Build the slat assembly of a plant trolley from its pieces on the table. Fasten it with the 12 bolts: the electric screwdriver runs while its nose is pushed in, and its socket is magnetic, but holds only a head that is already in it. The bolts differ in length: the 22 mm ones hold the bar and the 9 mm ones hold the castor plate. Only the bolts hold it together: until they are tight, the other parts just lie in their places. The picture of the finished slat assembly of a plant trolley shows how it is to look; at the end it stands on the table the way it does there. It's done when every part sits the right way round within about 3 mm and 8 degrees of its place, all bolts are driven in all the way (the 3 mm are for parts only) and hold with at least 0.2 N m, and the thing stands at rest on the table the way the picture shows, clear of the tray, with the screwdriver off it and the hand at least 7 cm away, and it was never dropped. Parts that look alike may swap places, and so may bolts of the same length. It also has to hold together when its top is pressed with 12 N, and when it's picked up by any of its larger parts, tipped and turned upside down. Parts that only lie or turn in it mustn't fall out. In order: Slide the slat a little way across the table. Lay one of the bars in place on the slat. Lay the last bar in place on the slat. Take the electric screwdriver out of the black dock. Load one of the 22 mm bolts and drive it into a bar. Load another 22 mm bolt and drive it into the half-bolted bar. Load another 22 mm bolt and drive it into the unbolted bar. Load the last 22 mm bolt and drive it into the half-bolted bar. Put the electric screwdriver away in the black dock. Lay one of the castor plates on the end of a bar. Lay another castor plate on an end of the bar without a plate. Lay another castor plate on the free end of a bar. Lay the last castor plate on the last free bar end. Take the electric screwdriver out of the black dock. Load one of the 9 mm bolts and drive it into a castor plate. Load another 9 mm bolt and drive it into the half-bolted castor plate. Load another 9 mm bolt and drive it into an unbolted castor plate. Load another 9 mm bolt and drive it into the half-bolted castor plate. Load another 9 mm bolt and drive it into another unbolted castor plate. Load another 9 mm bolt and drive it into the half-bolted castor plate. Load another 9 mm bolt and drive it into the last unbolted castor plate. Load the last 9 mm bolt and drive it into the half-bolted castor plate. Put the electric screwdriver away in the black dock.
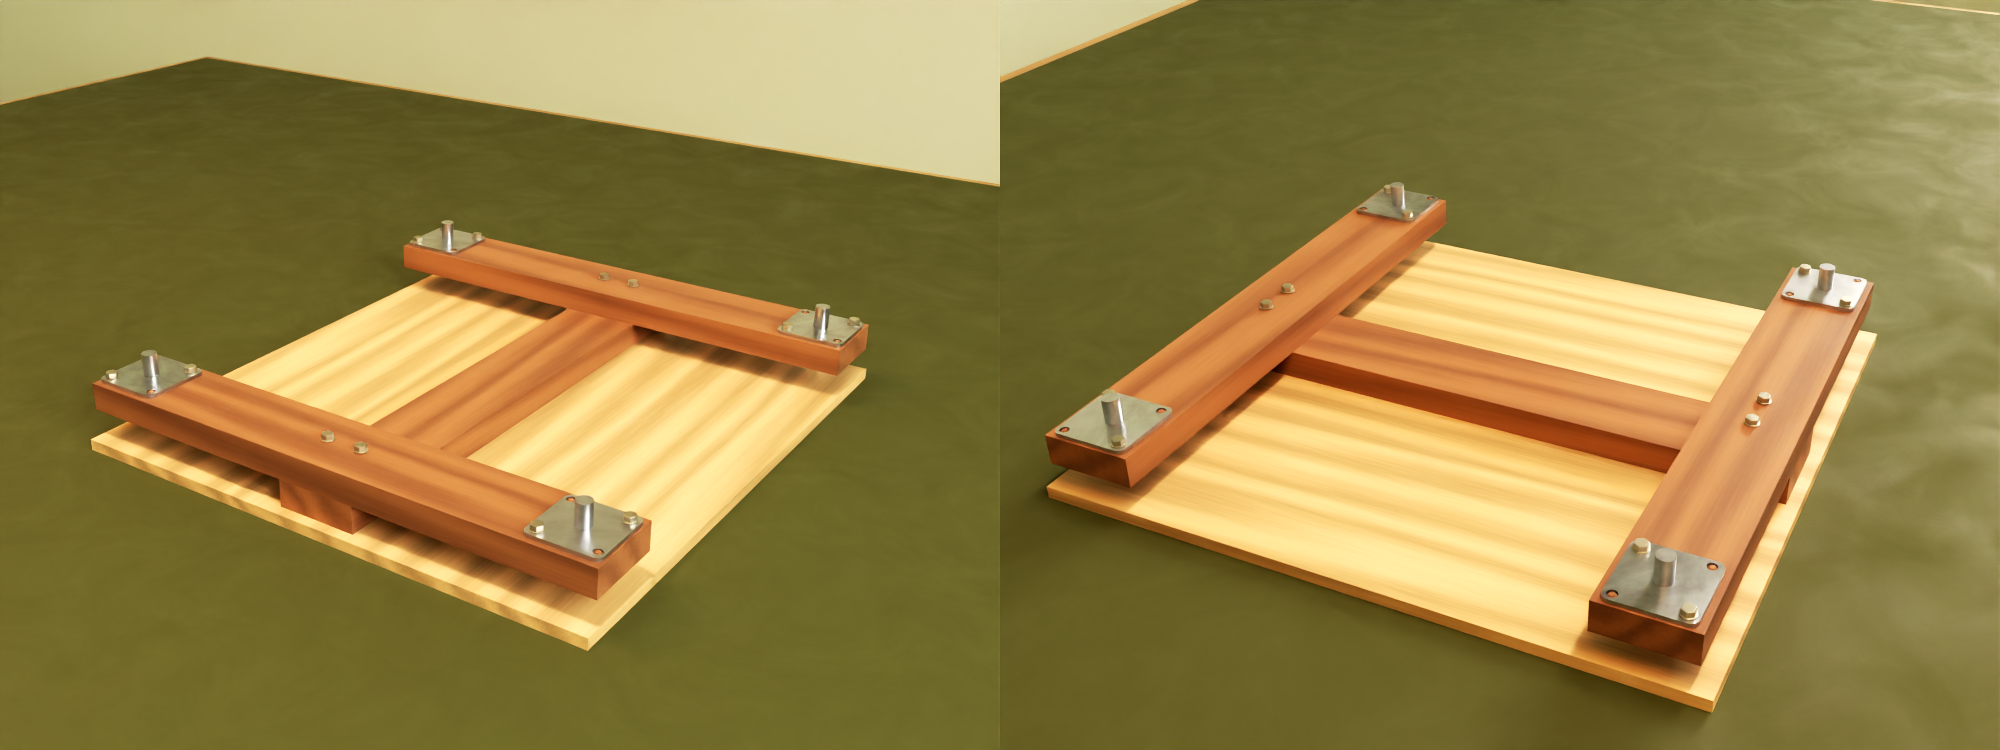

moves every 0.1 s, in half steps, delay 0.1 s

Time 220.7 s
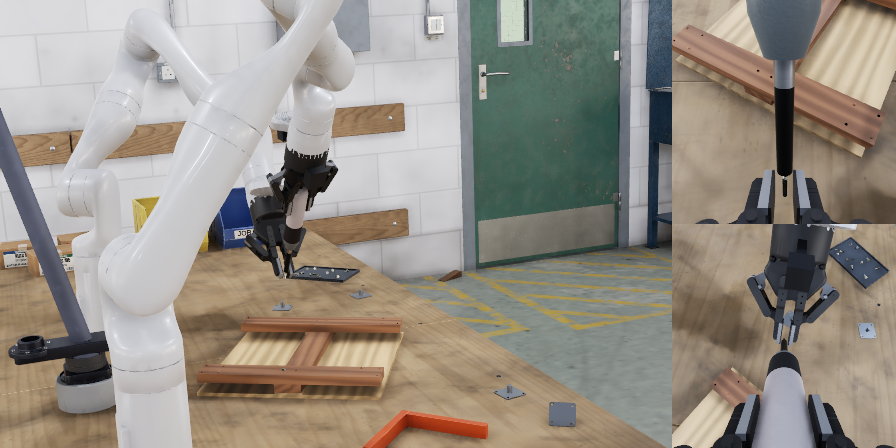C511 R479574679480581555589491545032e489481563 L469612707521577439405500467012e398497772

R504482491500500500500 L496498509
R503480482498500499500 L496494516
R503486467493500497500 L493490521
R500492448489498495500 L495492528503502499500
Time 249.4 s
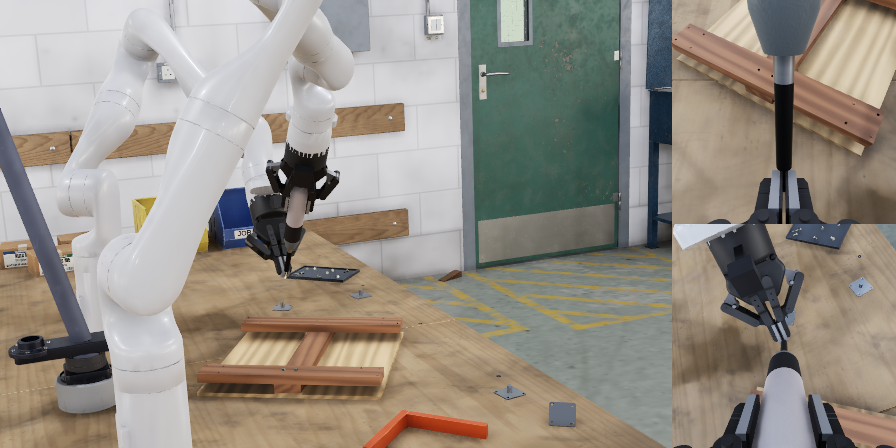C511 R479574679481581555598521503032e484478565 L469612708521577440406500467002e398496772

hold
hold
hold
hold
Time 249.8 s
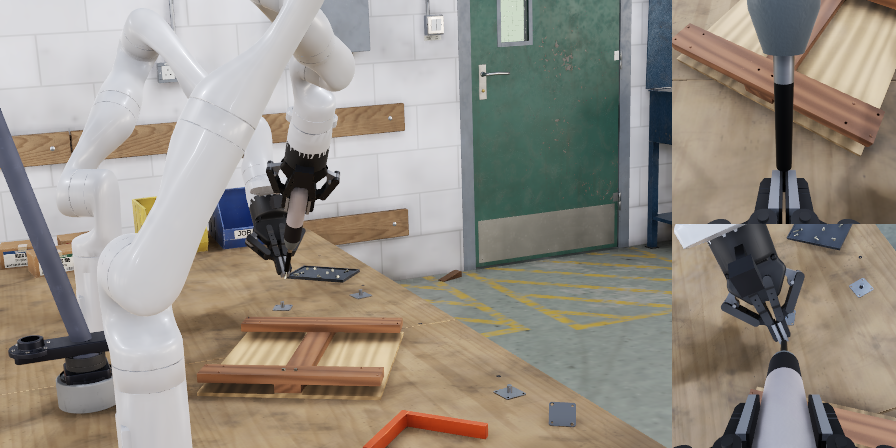C511 R480574679481581555598521503032e484478564 L469612708521577440406500467002e398496772

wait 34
L501500498500500500514
L501500498500500500506
hold
L499500502
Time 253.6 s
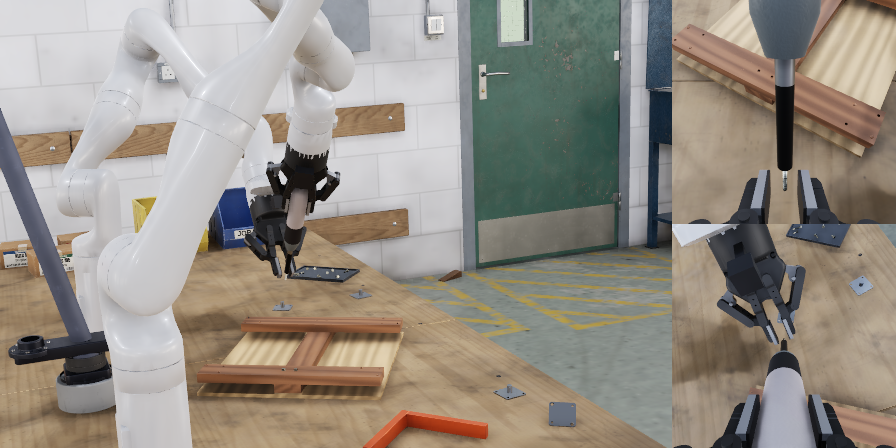C511 R479575679481582554598521503032e484478565 L469612708521577440406500467020e398496772

hold
hold
hold
R501494498
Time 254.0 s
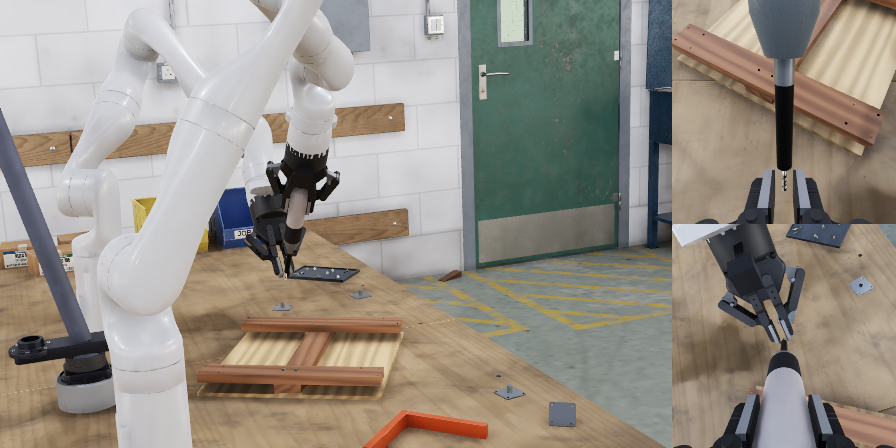C511 R480575679481582554598521503032e484478565 L469612708521577440406500467012e398496772

R502492496502500501500
R503486493 L498498504
R505480489 L495496511
R505478489496494494500 L494492519
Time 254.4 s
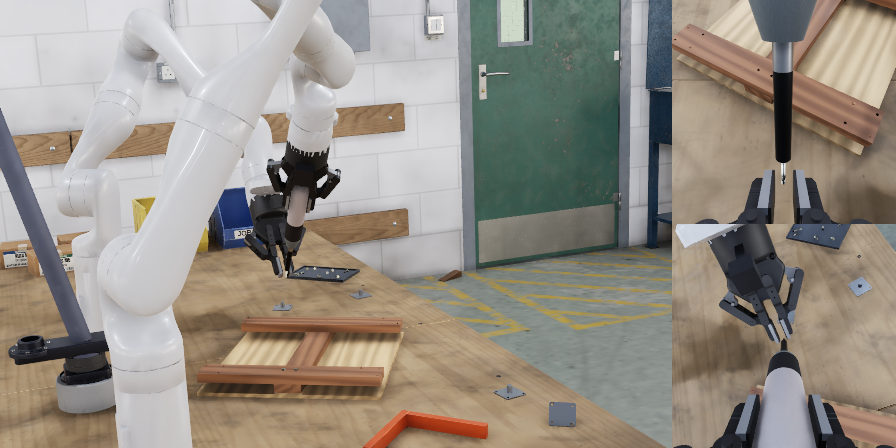C511 R480573678481581555598521503032e484478564 L469612708521577440406500467012e398496772

R507486494490488487500 L492490525
R505492498483480482500 L496494535501494507500
R507492499479474478500 L503502546505486515505
R509490499476470475500 L508510566510476523500
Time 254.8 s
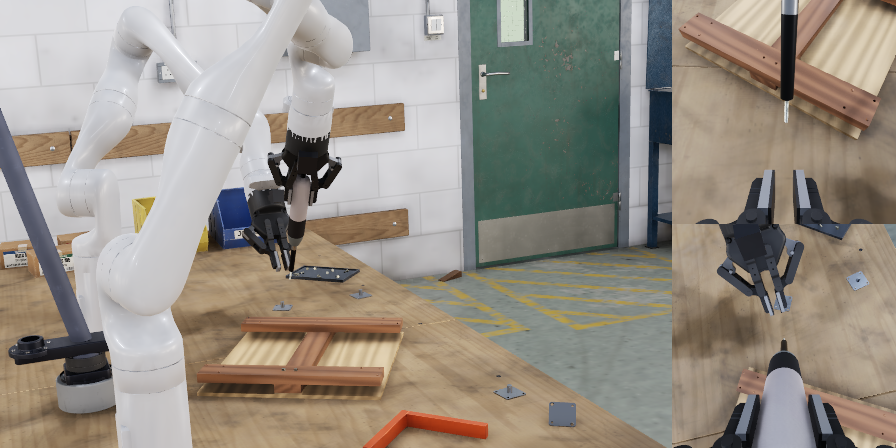C511 R481570677485589542598510515032e481477569 L468611717520579442408496462012e395494771

R507490499473468476500e478514569 L508514586513468531500
R507488499472466478500e472518577 L510514597515462532500
R510490497472464480500e474524580 L511514600517460533497
R510492497471464482500 L510514601518458531500
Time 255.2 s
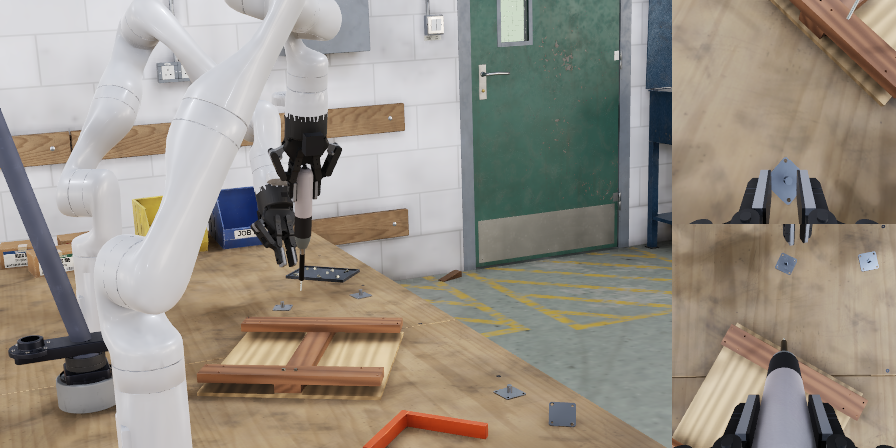C511 R483567677492598519592500538032e476481584 L470614736515588455424481438017e403489763

R507498499472466484500 L511512600520456530500
R504512500477474488500 L510514601521456528500
R503528499485484494500 L513512600522456524500
R501534498 L512514602523454523500
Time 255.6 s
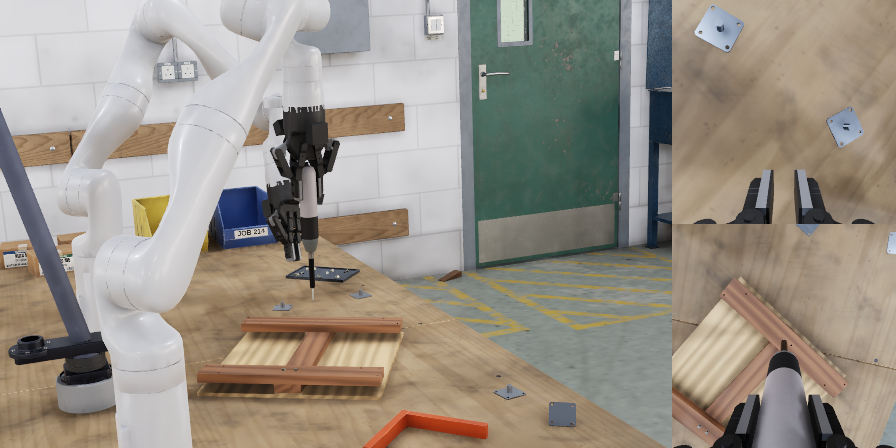C511 R484570676499600501583501555032e474489597 L473617759508596472453478414014e413488757

R500526500498498499500 L511512600522454520500
R500518500 L510514601523454518500
R500512500 L510514601525454517500
L511526589524458514500
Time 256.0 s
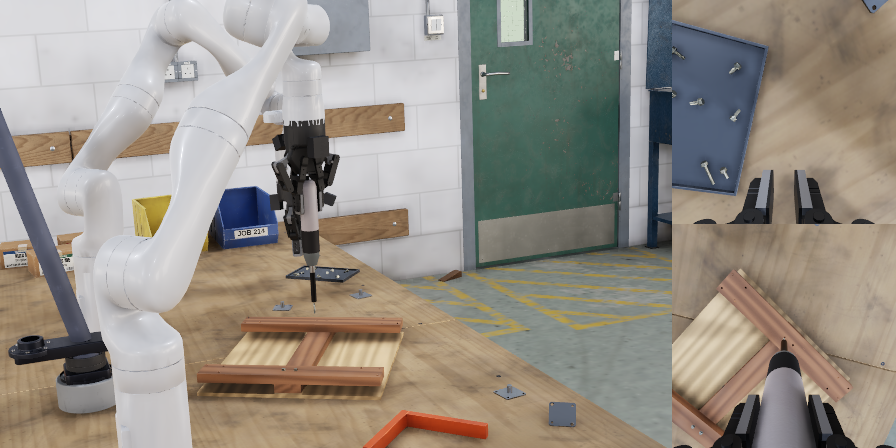C511 R484575676499600500583501556032e475490598 L475620781501599489488489401014e423491754

R500498500 L509544577521464511500
L505554550515476506500
R500498500 L502550520
L500534504
